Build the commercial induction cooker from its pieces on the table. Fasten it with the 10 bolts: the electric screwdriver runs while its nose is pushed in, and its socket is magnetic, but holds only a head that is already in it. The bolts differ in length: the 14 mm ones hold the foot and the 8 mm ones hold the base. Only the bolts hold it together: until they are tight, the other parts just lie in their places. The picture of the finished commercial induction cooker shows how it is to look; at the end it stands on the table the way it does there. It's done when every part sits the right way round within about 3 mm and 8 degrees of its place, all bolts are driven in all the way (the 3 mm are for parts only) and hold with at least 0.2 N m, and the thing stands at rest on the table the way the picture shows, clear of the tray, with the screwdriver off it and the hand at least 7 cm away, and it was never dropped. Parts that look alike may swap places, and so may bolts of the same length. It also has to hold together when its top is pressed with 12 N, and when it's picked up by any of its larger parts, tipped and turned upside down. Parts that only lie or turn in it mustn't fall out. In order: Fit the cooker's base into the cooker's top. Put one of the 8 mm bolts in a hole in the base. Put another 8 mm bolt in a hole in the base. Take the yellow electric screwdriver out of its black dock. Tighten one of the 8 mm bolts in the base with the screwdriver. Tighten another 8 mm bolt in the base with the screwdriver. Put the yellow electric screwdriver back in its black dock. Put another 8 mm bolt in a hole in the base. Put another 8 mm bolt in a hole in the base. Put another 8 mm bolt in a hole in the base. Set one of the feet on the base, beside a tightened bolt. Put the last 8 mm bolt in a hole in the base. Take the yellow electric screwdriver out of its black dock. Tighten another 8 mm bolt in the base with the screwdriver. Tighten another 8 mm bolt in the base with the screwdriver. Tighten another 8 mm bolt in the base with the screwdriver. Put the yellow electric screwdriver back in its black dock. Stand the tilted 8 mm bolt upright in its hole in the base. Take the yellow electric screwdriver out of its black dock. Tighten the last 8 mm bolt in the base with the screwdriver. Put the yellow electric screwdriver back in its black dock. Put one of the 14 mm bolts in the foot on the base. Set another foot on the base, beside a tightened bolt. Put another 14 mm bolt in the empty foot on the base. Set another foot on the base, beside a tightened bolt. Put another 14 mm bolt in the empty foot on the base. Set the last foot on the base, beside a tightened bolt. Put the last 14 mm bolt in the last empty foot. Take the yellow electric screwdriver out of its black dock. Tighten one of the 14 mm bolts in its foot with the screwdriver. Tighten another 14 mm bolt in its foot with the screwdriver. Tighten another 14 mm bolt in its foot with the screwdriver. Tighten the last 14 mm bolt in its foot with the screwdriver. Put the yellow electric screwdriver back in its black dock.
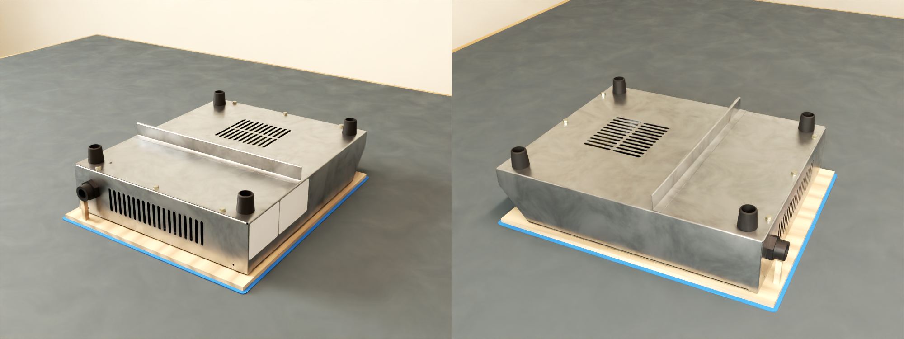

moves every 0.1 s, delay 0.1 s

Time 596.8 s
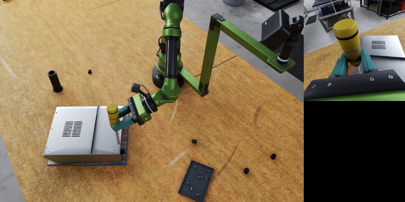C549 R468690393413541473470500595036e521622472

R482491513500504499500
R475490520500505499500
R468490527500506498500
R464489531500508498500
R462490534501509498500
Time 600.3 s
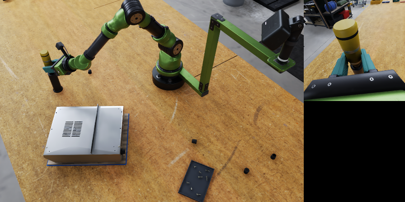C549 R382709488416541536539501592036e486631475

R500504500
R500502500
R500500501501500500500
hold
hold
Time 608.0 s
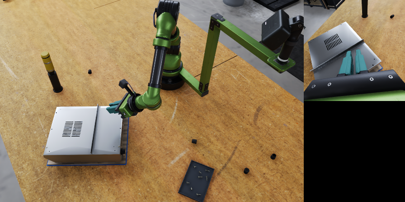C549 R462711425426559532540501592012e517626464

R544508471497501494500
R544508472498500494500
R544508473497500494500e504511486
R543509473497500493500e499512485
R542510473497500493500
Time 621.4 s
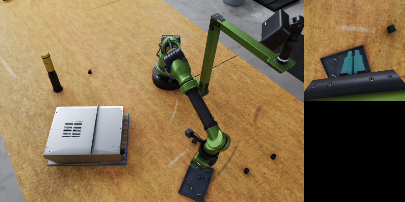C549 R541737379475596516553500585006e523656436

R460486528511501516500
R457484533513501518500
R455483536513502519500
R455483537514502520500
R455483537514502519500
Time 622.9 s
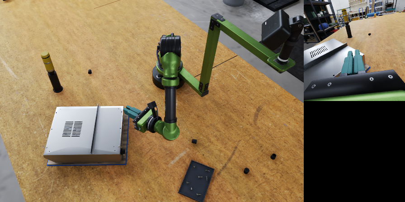C549 R473719433422513561562499579006e518646442

R489508510503500504500
R495509505
R498508501
R500505500
hold
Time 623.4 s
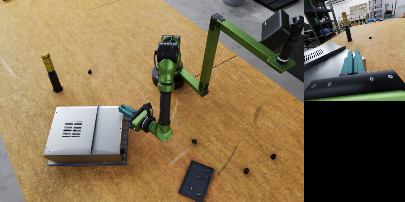C549 R469722437422507562562499579006e516650440

R500501500
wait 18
R500501499
hold
R500501500
R500502501
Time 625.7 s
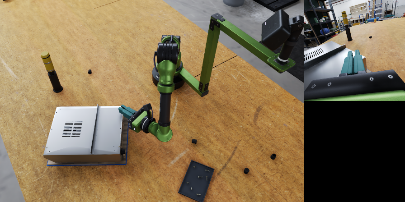C549 R469723437422507562562499579006e516651439

R500503501
R500503500
R500502499
hold
R500501500
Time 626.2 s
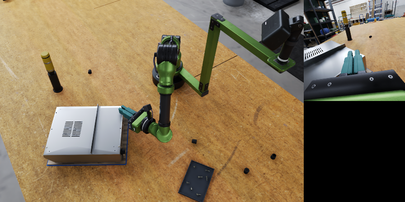C549 R469724437422507562562499579006e516652439

hold
R500500500
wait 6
R500501500
R500502500
R500502501
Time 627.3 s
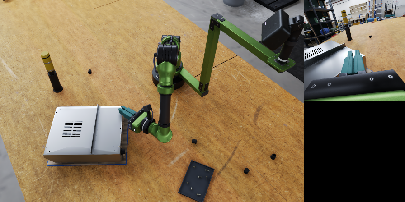C549 R469725437422507562562499579006e516652439

R500502501
hold
hold
hold
hold
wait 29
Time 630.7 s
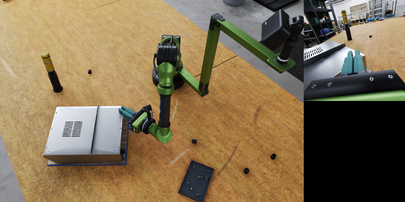C549 R469725437421506562562500579006e516653438

hold
hold
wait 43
R500501500500500500514
R500501500500500500505
hold
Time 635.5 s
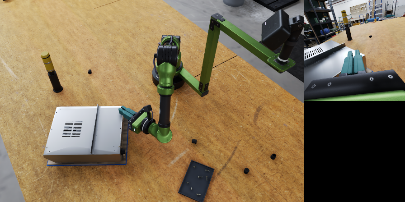C549 R469725437421506562562500579008e516653438

hold
hold
hold
R500499500
R500498500
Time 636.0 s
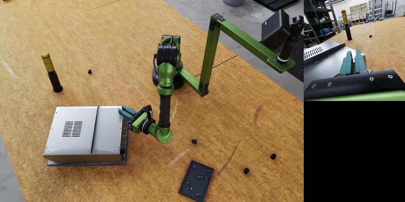C549 R469725437421506562562500579011e516653438

R500496500
R500493500
R501490499500500499500
R503490497501499498500
R506491495501498496500
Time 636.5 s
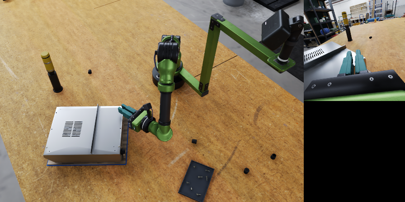C549 R469722437421507561562499579011e516650440

R511493489502497493500
R516495483504496489500
R523497477505493484500
R528499472506490480500
R531501467507488478500
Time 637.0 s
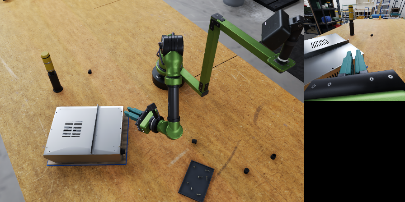C549 R478719428419520555552482584011e520646443

R533502463508486477500e501496503
R534502461508484477500
R532502461507483478504e499499501
R532504462507481478500
R531506463507480479500
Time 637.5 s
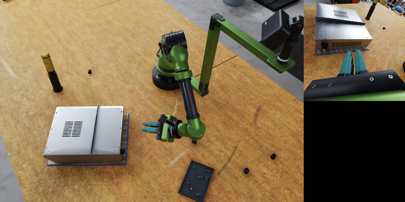C549 R496720408420548536513454588011e523643444

R530506463507479480497
R528506464506479481500
R527507465505478481500
R528508466505477481500
R527509467504477482500e490506496
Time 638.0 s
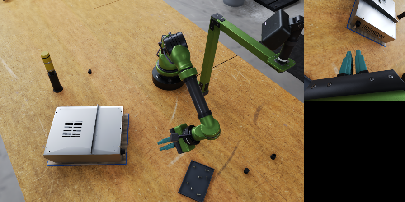C549 R514724387434574512455449573012e522645443

R526509469503477483500
R525510471502476483500
R524510472501476483500
R522510474501476483500
R521510477500476483500
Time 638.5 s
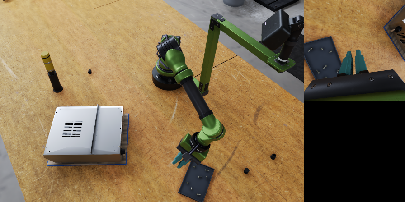C549 R527728373457590493418464545012e518648441

R520509480499476482500
R519509482498477483500
R516508485498480484500e475513498
R513507489498484487500
R508505493498489491500
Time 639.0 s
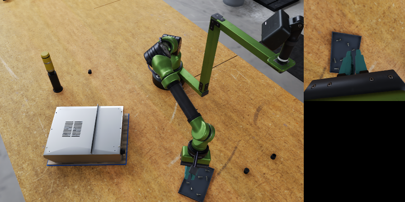C549 R537732363492598481401493507012e507653440

R505503497499493494500
R502502499
hold
hold
R500500500
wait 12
